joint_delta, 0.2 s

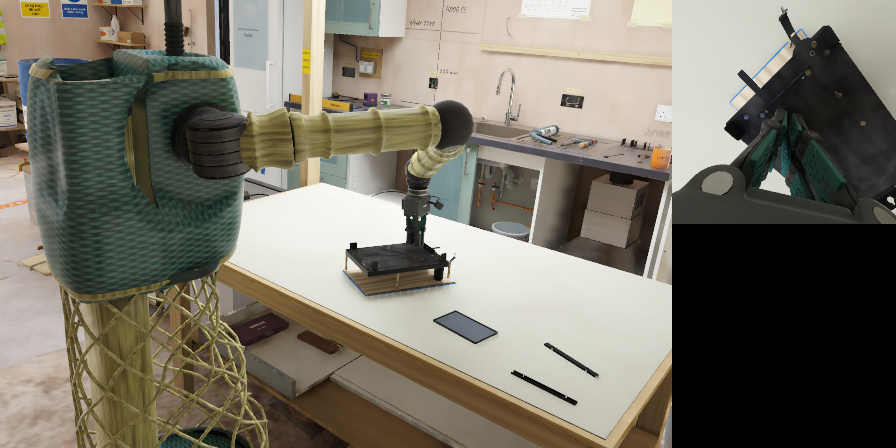R joints 96 20 60 86 98 64 -47, 805 -15 114, 2 -4 -100, -94 -34 0, 6. Torso joints 734. Base. Camera -385 -1392 800, 51 79 -34, 85 -53 4

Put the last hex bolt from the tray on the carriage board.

R498497499499499499503499 B500500500
